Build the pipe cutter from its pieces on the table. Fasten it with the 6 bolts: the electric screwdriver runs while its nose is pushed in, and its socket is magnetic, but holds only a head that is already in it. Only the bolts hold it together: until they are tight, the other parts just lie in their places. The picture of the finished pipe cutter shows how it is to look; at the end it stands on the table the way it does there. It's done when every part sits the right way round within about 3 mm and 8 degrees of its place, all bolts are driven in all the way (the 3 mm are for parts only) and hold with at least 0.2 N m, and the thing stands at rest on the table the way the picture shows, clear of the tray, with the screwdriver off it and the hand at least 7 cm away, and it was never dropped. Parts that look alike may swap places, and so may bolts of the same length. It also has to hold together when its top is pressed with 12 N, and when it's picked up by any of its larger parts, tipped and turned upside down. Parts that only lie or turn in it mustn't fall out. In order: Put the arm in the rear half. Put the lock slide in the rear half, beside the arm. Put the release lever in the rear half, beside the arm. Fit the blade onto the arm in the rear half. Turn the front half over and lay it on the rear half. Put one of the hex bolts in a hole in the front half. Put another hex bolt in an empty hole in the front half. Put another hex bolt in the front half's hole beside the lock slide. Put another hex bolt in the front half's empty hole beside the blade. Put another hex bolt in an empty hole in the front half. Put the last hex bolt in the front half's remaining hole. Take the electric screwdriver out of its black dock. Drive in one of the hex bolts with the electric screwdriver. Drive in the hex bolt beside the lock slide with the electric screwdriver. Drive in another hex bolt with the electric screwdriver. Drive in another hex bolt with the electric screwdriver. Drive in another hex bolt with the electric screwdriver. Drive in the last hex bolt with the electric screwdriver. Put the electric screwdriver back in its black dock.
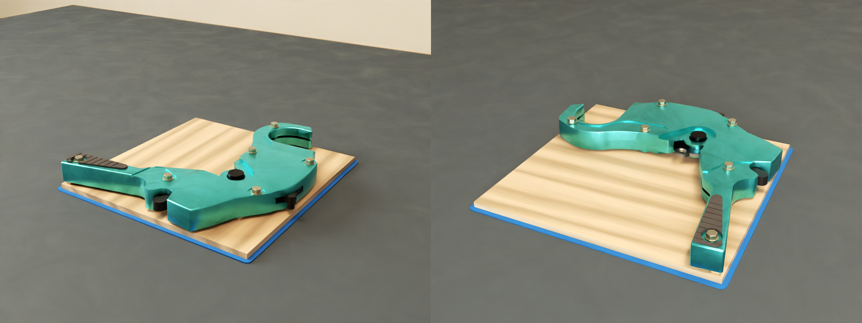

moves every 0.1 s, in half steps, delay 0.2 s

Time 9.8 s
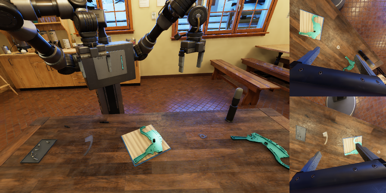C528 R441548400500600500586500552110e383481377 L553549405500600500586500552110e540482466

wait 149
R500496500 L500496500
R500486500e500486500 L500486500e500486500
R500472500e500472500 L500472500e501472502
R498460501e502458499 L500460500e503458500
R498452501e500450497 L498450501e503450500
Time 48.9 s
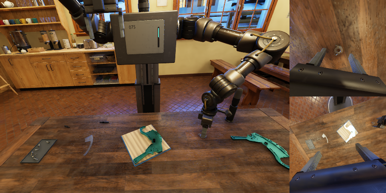C528 R463508390500600500600500497110e401441402 L576633384499600499440499420073e625525390

L500504503500568500500
L501506504500566500500
L500504503500566500500
L498502501500566500500
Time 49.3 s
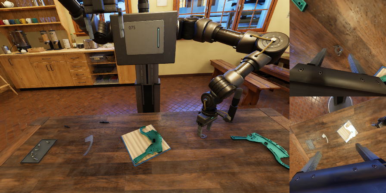C528 R463508390500600500600500497110e401441402 L576634384499600499409499458070e625526391

L498502501498568501500
L500502503497568500503e506508508
L501504504499566498497
L502504503500564500500
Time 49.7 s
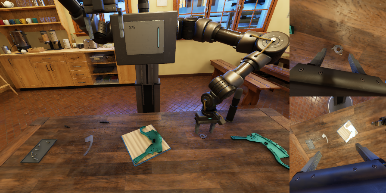C528 R462508389500600500600500497110e401441402 L576634384499600499400499500073e625526390

L501502502500560500500
L501502502499548498500
L498502501500534500500
L498500501500516500500
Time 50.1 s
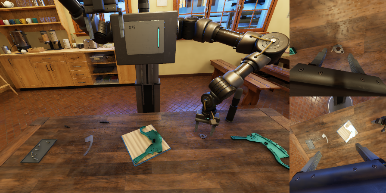C528 R463508390500600500600500497110e401441402 L576635385499600498412500548067e625527391

L500500500
hold
L500500500500500500500
hold
hold
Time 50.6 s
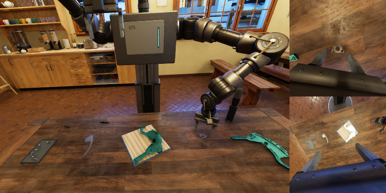C528 R462508390500600500600500497110e401441402 L576635385499600499416500554067e625527391

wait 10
L500502500500500500486
L500516500
L498528501500500500484
L500526503
L501518502
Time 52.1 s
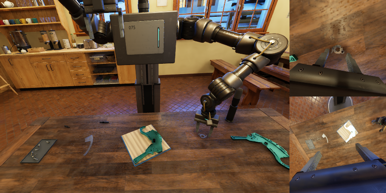C528 R462508390500600500600500497110e401441402 L576638385499600499416500554051e624529391

hold
L500502500
hold
L500502500500500500460
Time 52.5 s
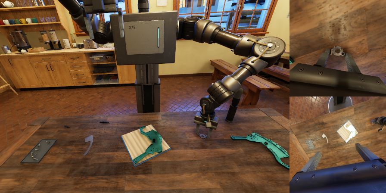C528 R462508390500600500600500497110e401441402 L576640385499600499416500554051e624530391

L500502500500500500460
L500502500500500500460
L500502500500500500460
L500502500500500500490
L500502500500500500490
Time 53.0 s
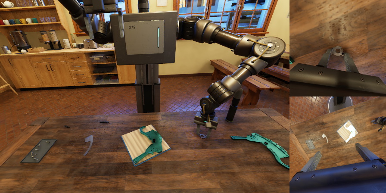C528 R462508390500600500600500497110e401441402 L576640385499600499416500554043e624530391

L500502500500500500490
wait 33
R500502500500502500500 L500500500
R497520500501514502500e496500501 L500480500
R492546499503532500500e491500505 L499454498
R486572498504548502500e490504500 L496430498500498500500
R483590495505562503500e493518485 L490418500500496500500
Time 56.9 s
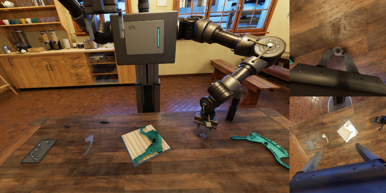C528 R462511389499600501599501490110e401441402 L576638385499600499416500554043e625527391

R485600494505568503500 L470430498497490500500
R488606494505570503500e499556450 L447452494495482497500
R487606493504570505500 L421474491492474496500
R484602492503568508500 L404490489490468497500
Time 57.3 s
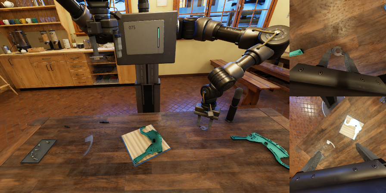C528 R459531389498600505585505447110e400449395 L572623385499600497413501549043e622519386

R482602499503568508500 L396500491489466499500e374512434
R479600506503568508500 L395502489489466499500
R474596513502566509500 L396500488487466500500
R472592519502566509500e492566473 L396500491487464500500
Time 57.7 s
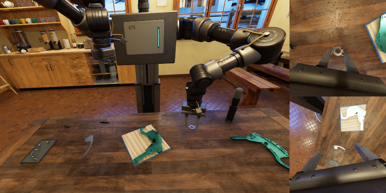C528 R456553388496599510548511413110e401464385 L552621382502599490404505528043e597521372

R470590524502564509500 L399500491486464501500
R467592529503564510500 L399500488487466503500e361490485
R463592534501562512500 L399498485487466503500e363480494
R460588537501560512500 L400496487487466503500e363474504
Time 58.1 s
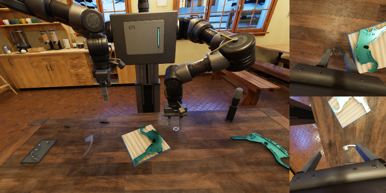C528 R450573392495599514501514401110e399479379 L530621380506598482400506502043e569523367

R459588542501560512500 L409504491488470504500e382486512
R459588545501560512500e467594503 L424512491488476504500
R459586545500558513500 L452526494492484503500
R461586544500558513500 L476538499497492502500
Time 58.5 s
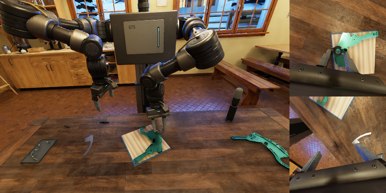C528 R441593400493598518456513411110e393497378 L510622377509596475402503478043e544520368

R462588545501556514500 L494546499
R459588545501556514500 L503542500e506542508
R458586543500556516500 L503526500
R459582542498554514480e461582541
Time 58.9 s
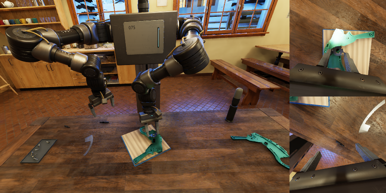C528 R432611409492597522422508438110e387516382 L505630376509596473404502473043e541528370

R472564529500536510500
R489542511501514504470
R500524500
R502514499
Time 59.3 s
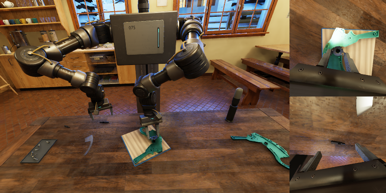C528 R425627416491596525406500466093e381529387 L505632376509596473404502473043e542530371

hold
R501502502
R501500502 L498500501
hold
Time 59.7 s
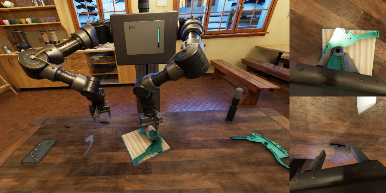C528 R425630416491596525406500466080e382530388 L505632376509596473404501473043e542530371

hold
hold
hold
hold
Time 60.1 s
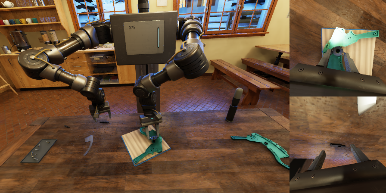C528 R425630416491596525406500466080e382530388 L505632376509596473404501473043e542530371

hold
R500500500
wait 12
L500502500
L500508503
L500512503
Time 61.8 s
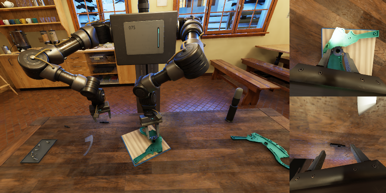C528 R425630416491596525406500466080e382530388 L505632376509596473404501473043e542530371

L500510500
L499506498
hold
hold
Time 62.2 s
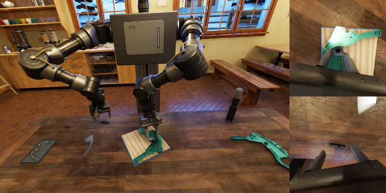C528 R425630416491596525406500466080e382530388 L505634376509596473404501473043e542531371

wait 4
L503502500502498499500
L503502500500498497500
L502502499
L502502496
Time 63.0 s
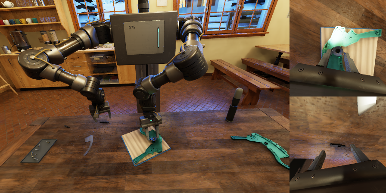C528 R425630416491596525406500466080e382530388 L505634376510596474404502472043e541532371

L503502495
L503500495
L503500495503500500500
L503502495507500502500
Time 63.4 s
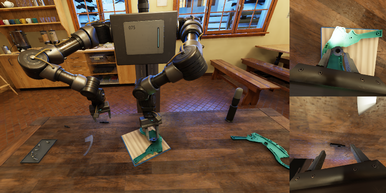C528 R425630416491596525406500466080e382530388 L505635376510596473404502472043e541532371

L503502495515500503500
L503502495525500506500
L503502495532498508500
L502502496532498508500
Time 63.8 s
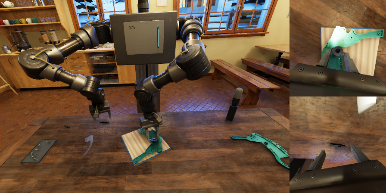C528 R425630417491596525406500466080e382530388 L505635376508598482404503473043e547531370

L502502496517500505500
L500502497504500502500
L502502499
hold
